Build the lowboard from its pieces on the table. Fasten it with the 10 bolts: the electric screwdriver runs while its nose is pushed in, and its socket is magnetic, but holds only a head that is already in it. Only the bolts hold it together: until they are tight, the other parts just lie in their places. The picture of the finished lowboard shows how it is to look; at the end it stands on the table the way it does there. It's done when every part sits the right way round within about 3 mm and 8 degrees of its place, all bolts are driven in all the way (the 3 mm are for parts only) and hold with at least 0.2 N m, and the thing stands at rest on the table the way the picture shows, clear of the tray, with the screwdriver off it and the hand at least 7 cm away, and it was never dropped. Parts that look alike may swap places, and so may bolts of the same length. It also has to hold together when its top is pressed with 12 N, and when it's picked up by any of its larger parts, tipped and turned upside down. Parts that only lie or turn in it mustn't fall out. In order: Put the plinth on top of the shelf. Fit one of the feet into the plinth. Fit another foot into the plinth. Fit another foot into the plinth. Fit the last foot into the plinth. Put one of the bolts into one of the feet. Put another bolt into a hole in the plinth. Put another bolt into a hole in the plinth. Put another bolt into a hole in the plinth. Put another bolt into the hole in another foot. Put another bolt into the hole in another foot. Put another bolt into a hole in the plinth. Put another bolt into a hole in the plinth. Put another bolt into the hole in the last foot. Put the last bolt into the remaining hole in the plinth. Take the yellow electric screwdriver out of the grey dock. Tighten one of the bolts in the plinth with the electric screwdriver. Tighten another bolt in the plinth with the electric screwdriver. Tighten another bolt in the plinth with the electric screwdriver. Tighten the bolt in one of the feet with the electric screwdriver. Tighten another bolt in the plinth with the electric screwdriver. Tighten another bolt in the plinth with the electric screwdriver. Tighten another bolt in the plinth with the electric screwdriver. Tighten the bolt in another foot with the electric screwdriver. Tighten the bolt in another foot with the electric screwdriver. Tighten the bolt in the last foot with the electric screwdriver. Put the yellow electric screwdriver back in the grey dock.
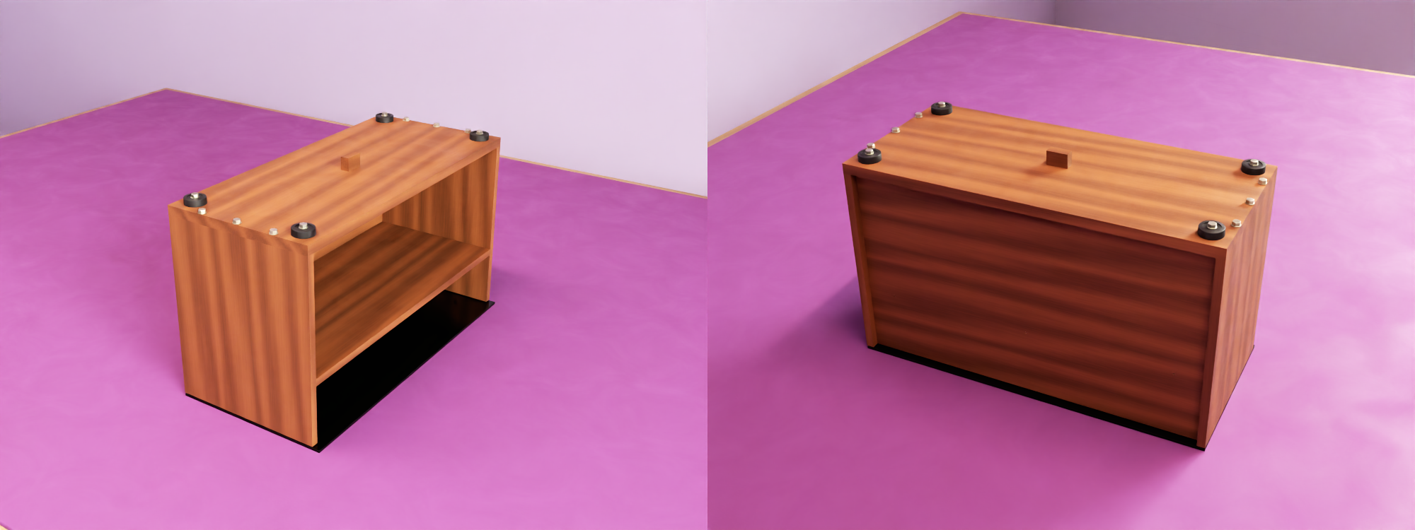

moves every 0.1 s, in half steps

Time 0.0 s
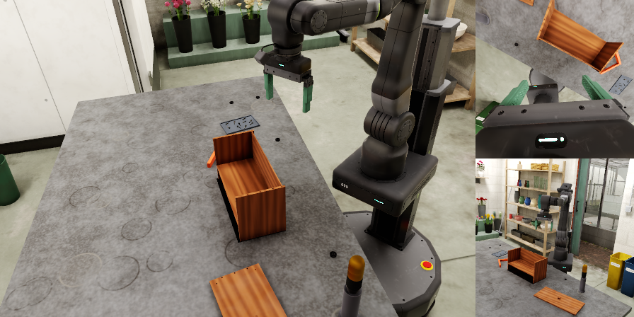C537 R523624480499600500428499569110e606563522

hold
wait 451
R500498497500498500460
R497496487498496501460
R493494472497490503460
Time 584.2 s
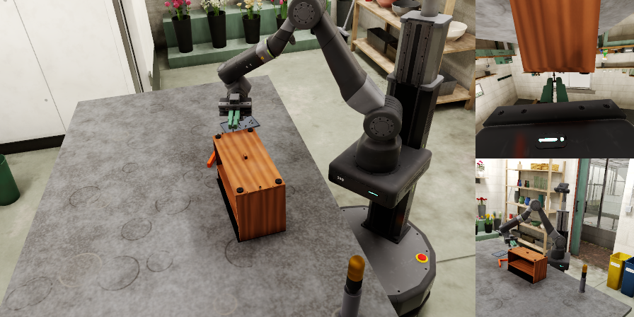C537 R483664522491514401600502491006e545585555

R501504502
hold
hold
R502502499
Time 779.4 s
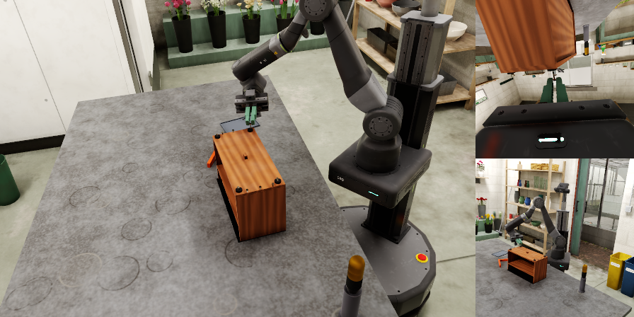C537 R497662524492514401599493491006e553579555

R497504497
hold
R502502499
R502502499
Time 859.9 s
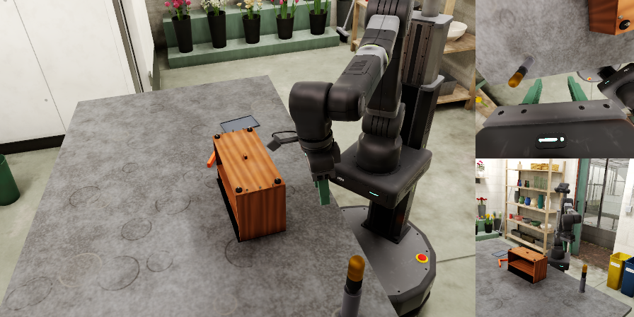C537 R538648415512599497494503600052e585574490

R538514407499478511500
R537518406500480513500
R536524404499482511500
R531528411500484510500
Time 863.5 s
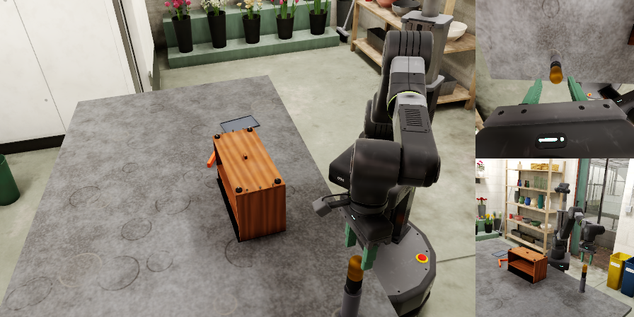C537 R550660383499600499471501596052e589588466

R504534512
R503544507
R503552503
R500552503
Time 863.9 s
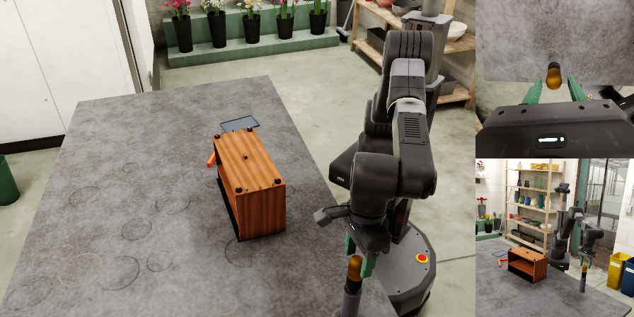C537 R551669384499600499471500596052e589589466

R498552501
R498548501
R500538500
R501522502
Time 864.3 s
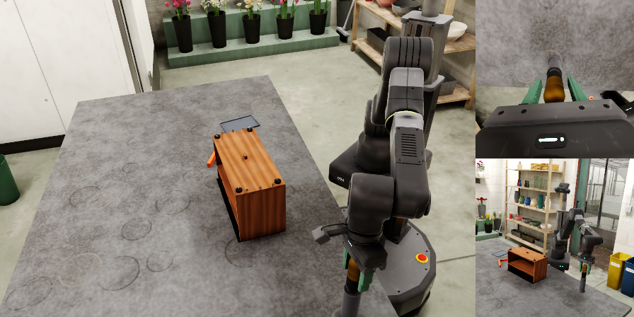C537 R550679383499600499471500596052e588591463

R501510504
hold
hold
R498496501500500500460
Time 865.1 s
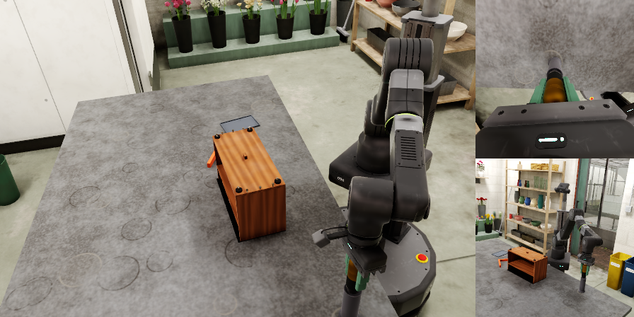C537 R550681383499600499471500596032e588591463

hold
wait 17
R500488503
R500476503
R501452502
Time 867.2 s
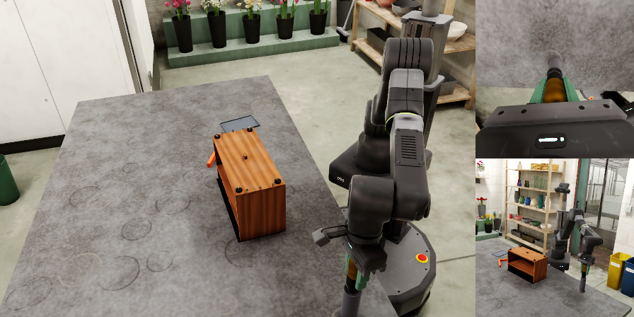C537 R550679383499600500471500596032e588591463

R501432502
R501422502
R500422503
R498424504
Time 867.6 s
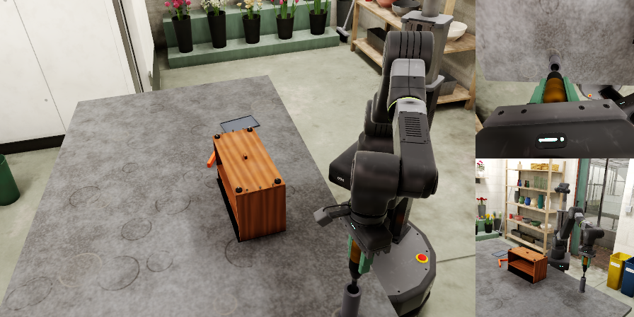C537 R551665383499600500471500596032e589588466

R497424505
R498440504
R500458503
R497472505
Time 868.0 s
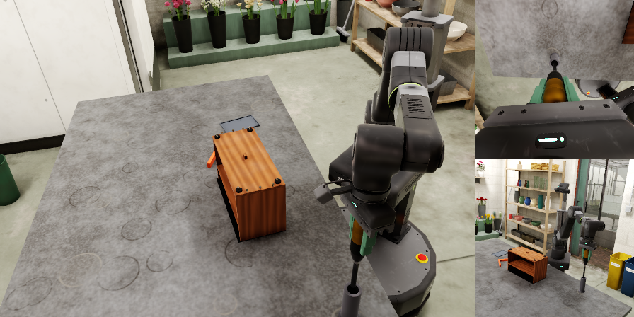C537 R550652384499600500471500596032e589587468

R492474512
R479464525
R468450536
R457440548
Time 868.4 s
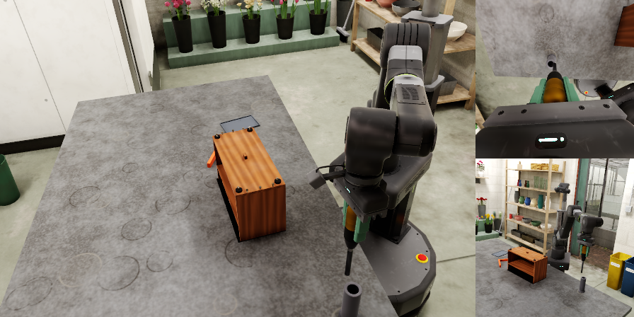C537 R546645388499600499471500596032e588585471

R451438558
R445440565498502501500
R439448568
R436454570
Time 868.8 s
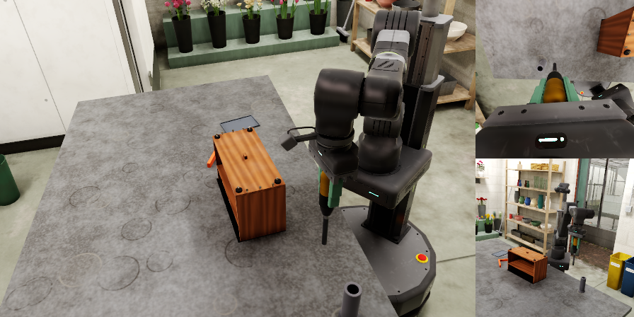C537 R535633401499600499472501596032e584580479

R436460570
R436466573
R434470574500502500500
R432476575
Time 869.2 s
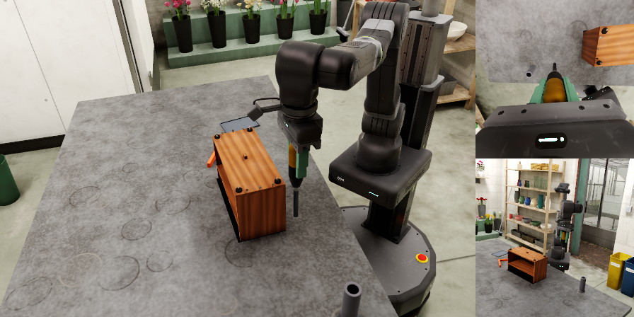C537 R520626416499600499473501596032e580577487

R432482575
R432488575
R432494575
R432502575
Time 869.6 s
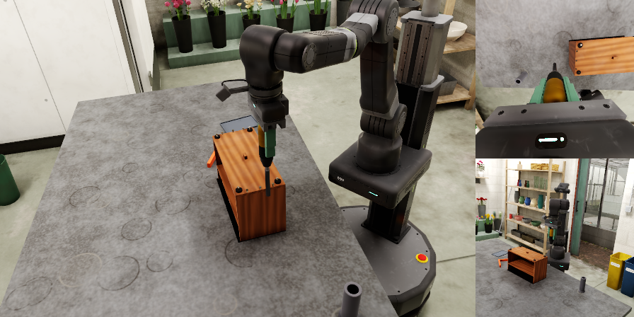C537 R506624431499600499473501596032e575576493

R433508573500502500500
R441512566
R451514558
R472518535
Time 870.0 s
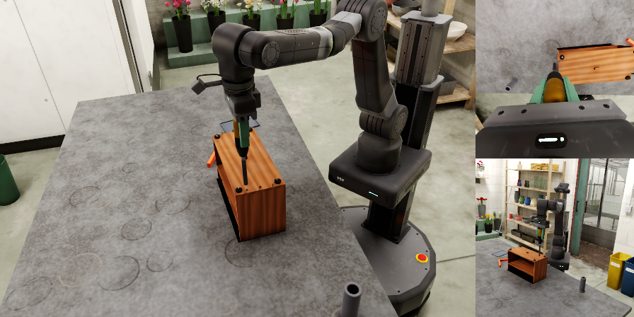C537 R492627445499600499474501597032e569576497

R490520516
R500512503
hold
hold
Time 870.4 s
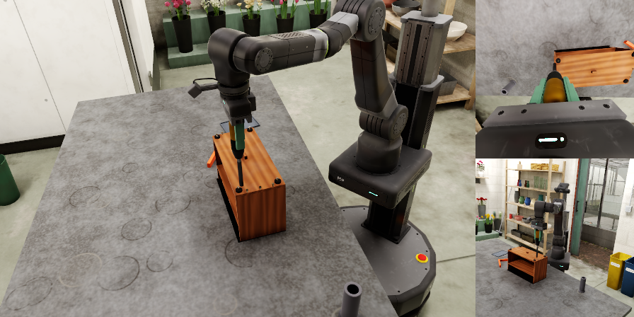C537 R491630447499600499474501597032e569576498

hold
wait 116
R508502504
R515510506
R518516506
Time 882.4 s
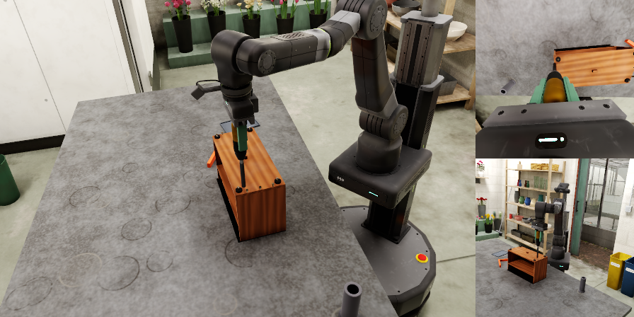C537 R493632448499600499474501597032e570575499

R515516506
R511510504
hold
hold
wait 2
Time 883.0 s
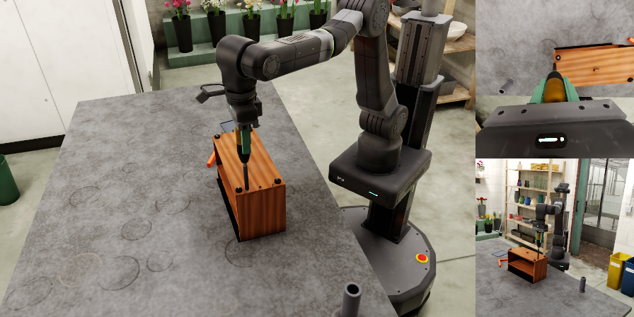C537 R494634448499600499474501597032e571574500

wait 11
R501498502
R501502502
R500504503
R500502503
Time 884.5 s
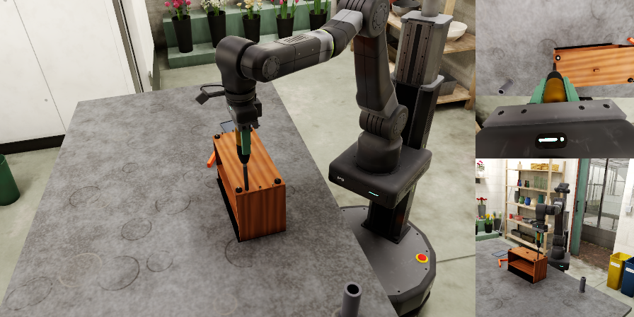C537 R494635448499600499474501597032e571575500

R501502502
R501504502
R503506500
R503508500
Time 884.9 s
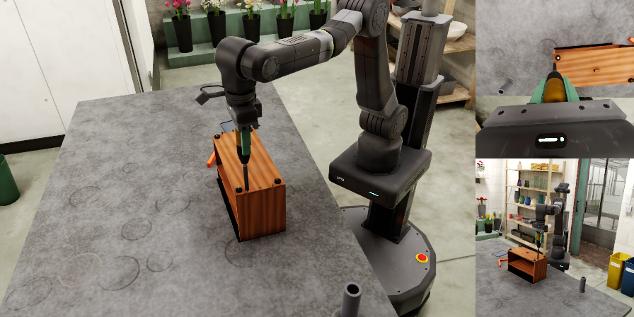C537 R494635448499600499474501597032e571575500

R503510500
hold
R502508499
R501510502
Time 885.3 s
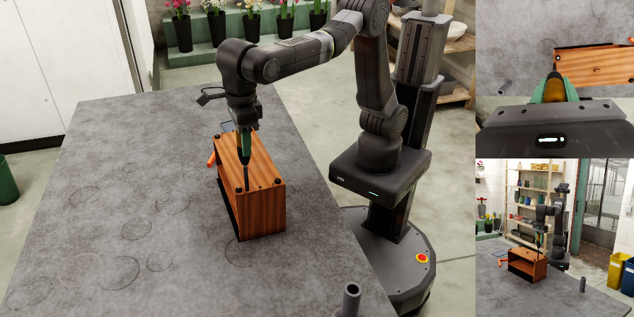C537 R494636448499600499474500597032e571575500

R501510502
R500510500
hold
R500510500
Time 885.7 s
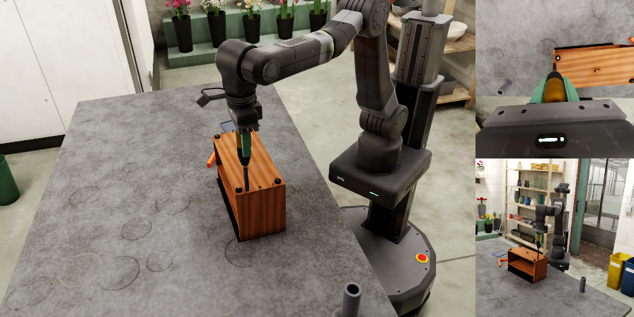C537 R494637448499600499474501597032e571575500

hold
hold
hold
hold
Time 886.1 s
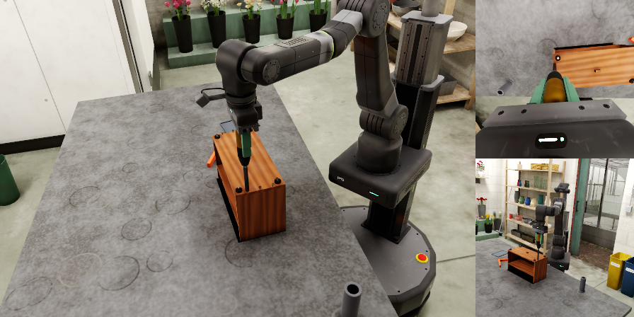C537 R494637448499600499474501597032e571575500

hold
hold
R500508500
hold
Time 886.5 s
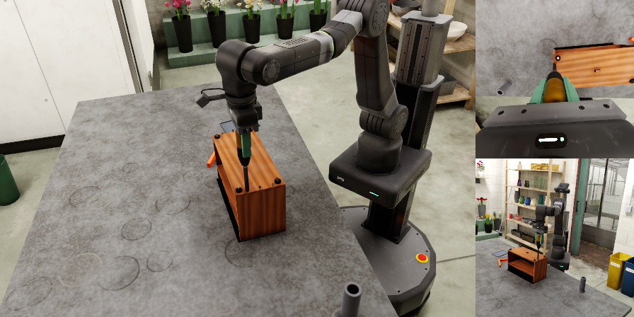C537 R494637448499600499474501597032e571575500

hold
hold
hold
hold
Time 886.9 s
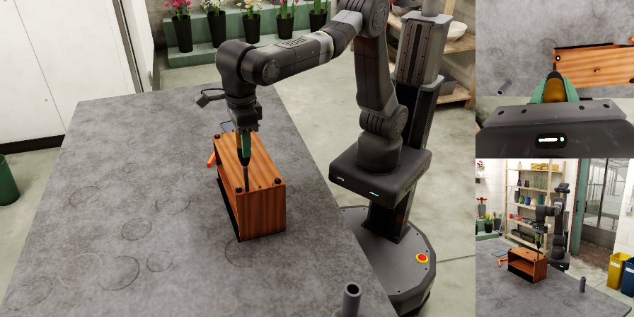C537 R494637448499600499474501597032e571575499

hold
hold
hold
hold
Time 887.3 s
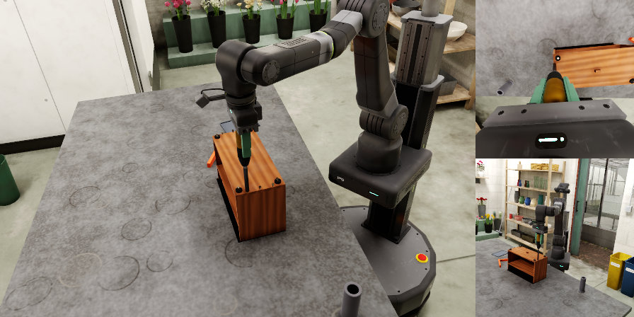C537 R494637448499600499474501597032e571575499

hold
hold
R501508502
hold
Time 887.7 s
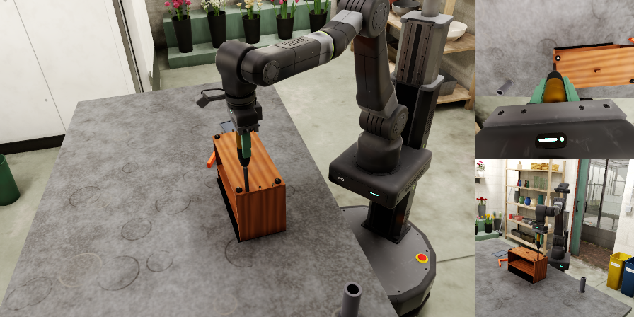C537 R494637448499600499474501597032e571575500

R501508502
hold
hold
hold
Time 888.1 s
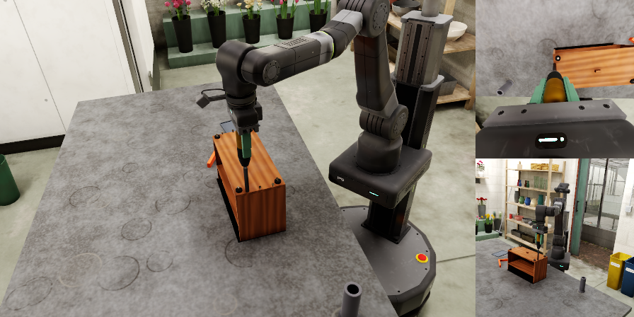C537 R494638448499600499474501597032e571574500

hold
R500508500
hold
hold
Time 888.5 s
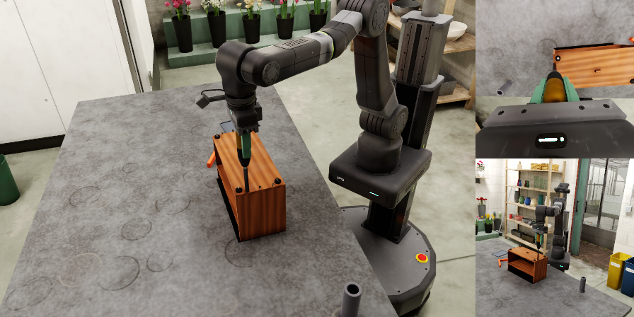C537 R494638448499600499474501597032e571575500

hold
hold
R501508502
hold
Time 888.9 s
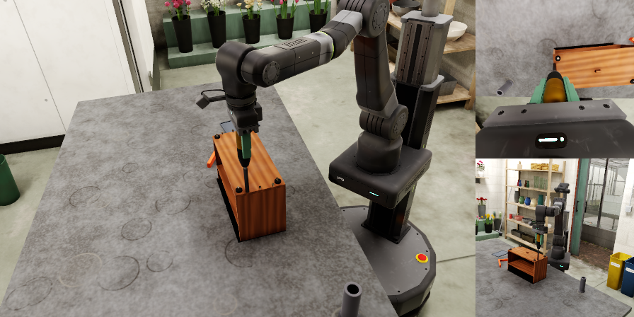C537 R494638448499600499474501597032e571575500

hold
hold
hold
hold
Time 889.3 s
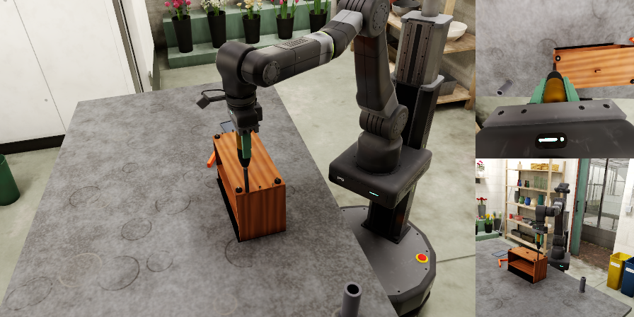C537 R494638448499600499474501597032e571574500

hold
R501508502
hold
R501508502
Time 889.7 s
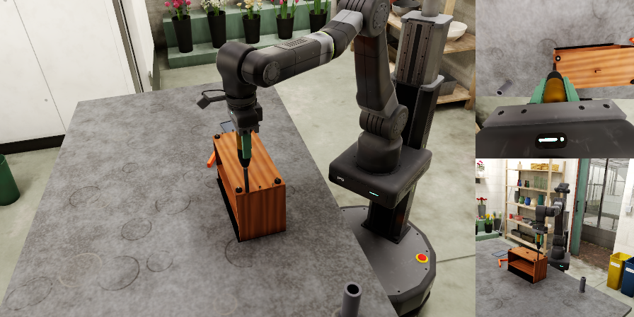C537 R494638448499600499474501596032e571574500

hold
hold
hold
hold
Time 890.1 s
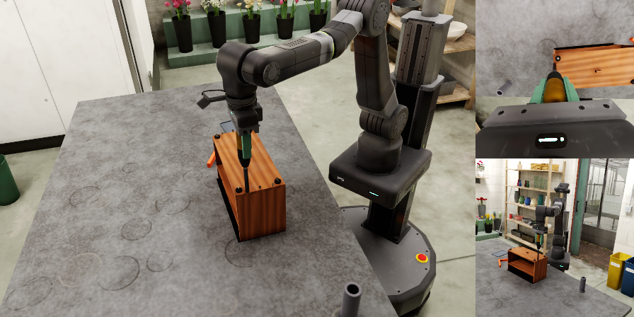C537 R494638448499600499474501596032e571574500

hold
R501508502
R501510502
hold
hold
hold
hold
hold
R500512500
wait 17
R501510502
R501504502
R501494502
R501482502
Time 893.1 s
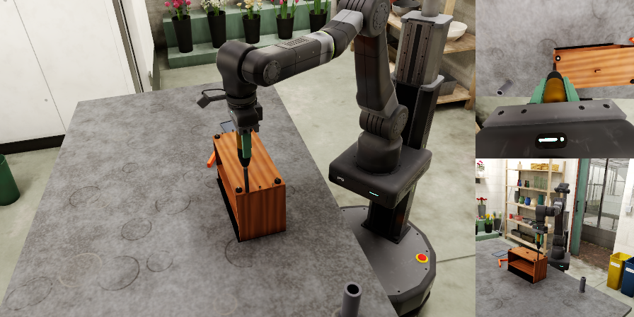C537 R494637448499600499474501596032e571574500

R501476502
R503476503
hold
hold
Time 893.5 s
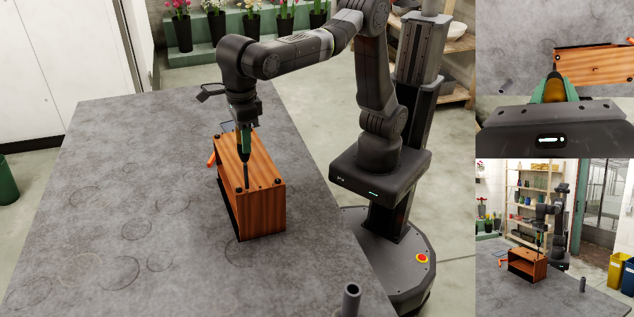C537 R494634449499600499474501597032e572574500

hold
hold
hold
hold
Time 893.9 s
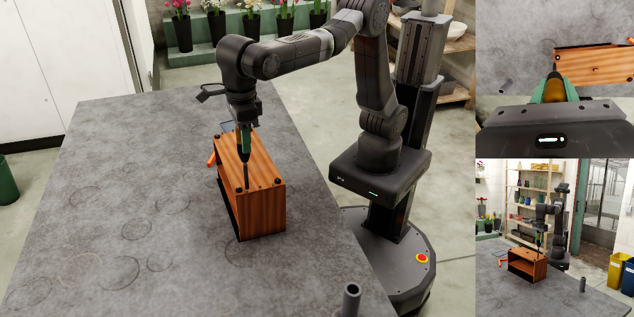C537 R494634449499600499474501597032e572574500

hold
hold
hold
hold
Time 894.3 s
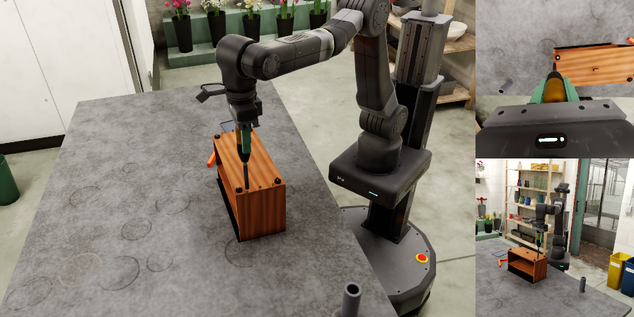C537 R494634449499600499474501597032e572574500

hold
hold
hold
hold
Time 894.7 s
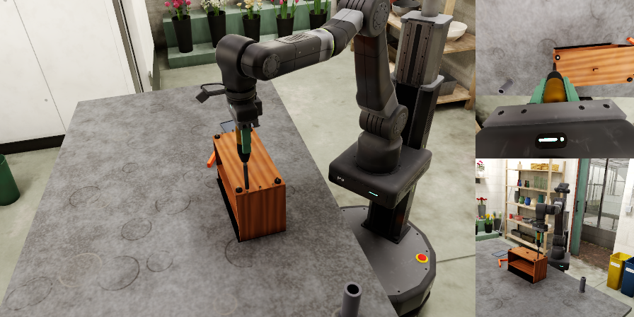C537 R494634449499600499474501597032e572574500

hold
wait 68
R510496502
R519496505
R535494508
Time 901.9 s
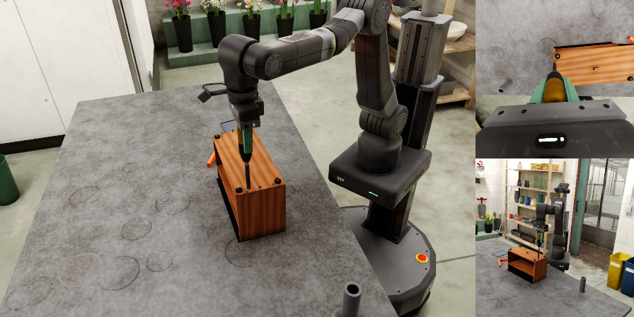C537 R496634449499600499474501597032e573574501

R544494510
R538496508
R523500507
R509502505
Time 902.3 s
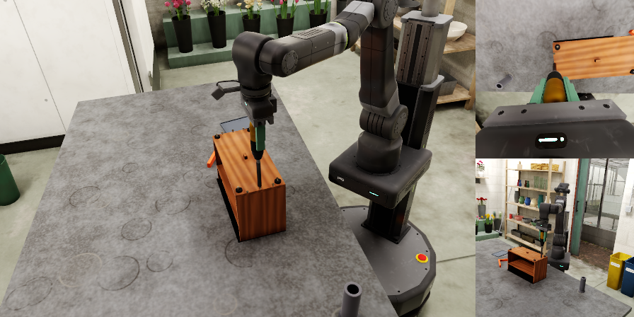C537 R503634450499600499474501597032e578571504

hold
hold
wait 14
R501498502
R498502501
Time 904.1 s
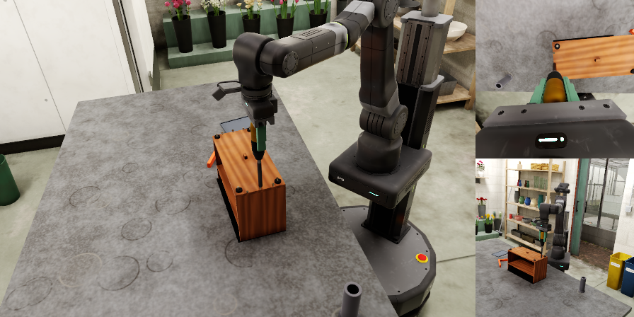C537 R503635451499600499474501597032e579571505

hold
R498502501
hold
R501500502
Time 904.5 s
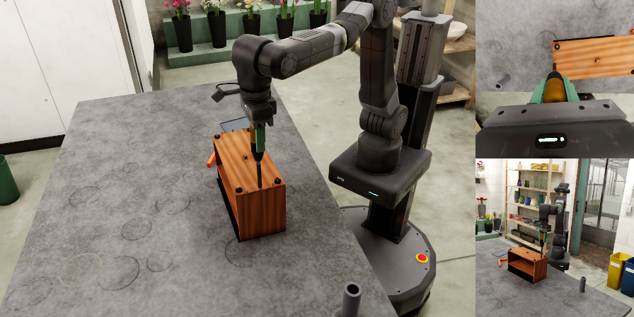C537 R503636451499600499474501597032e578571504

R501502502
R502504499
R500508500
R500508500
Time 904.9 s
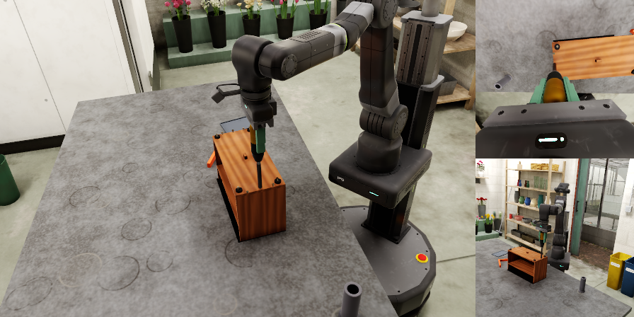C537 R503636451499600499474501597032e578571504

R500508503
R501510502
hold
R500508500
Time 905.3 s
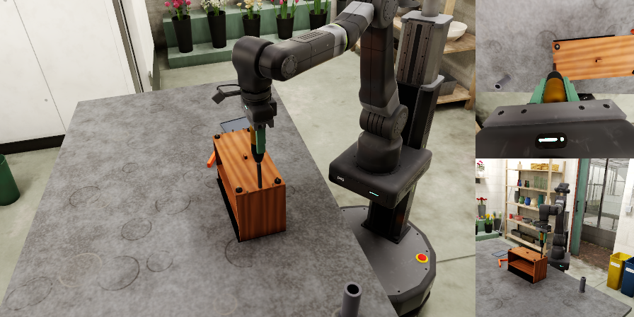C537 R503637451499600499474501597032e578571504

R498508501
R498510501
hold
hold
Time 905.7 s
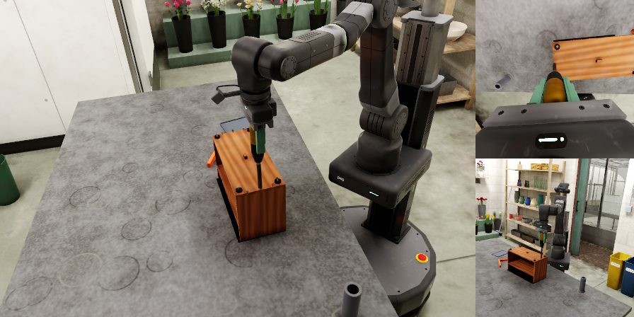C537 R503637451500600499474501596032e578571504

hold
hold
hold
hold
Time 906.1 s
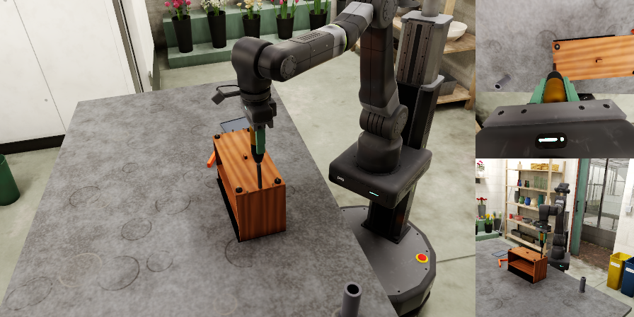C537 R503637451500600499474501596032e578571504

hold
hold
hold
hold
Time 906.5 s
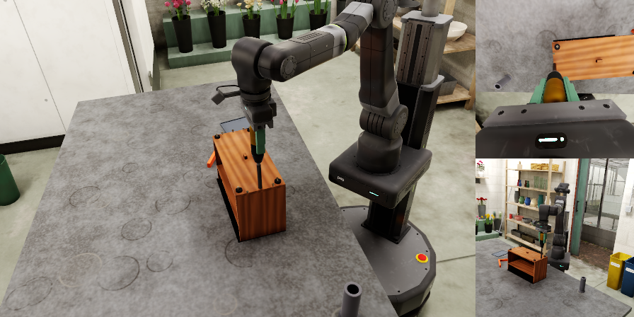C537 R503637451500600499474501596032e578571504

hold
hold
hold
hold
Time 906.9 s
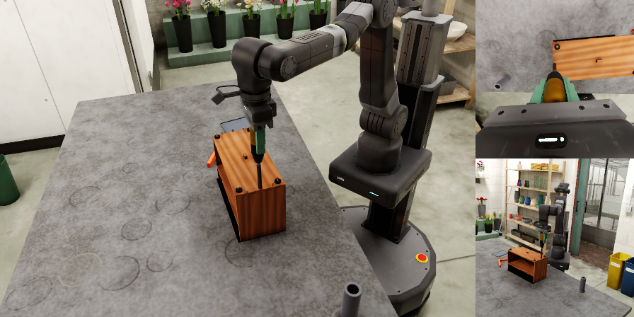C537 R503637451500600499474501596032e578571504

hold
hold
hold
R501506502
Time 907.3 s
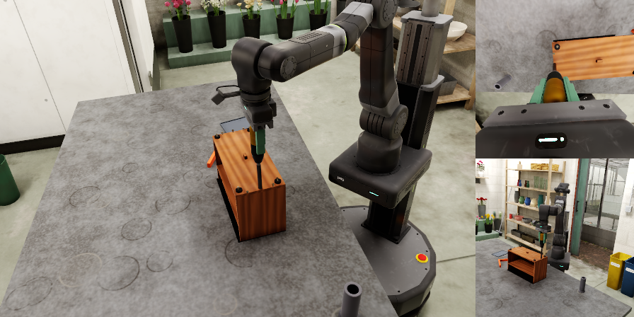C537 R503637451500600499474501596032e578571504

R503508503
hold
R501508502
hold
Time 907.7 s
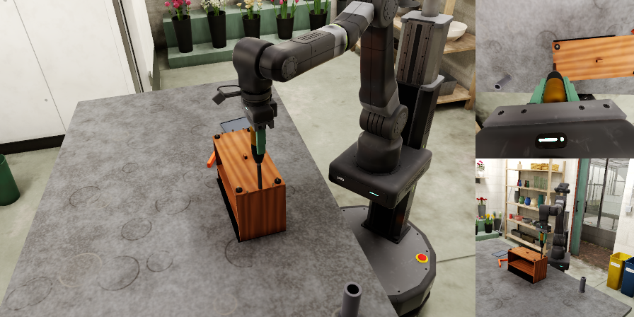C537 R503637451499600499474501596032e578571505

R501508502
R501508502
hold
hold
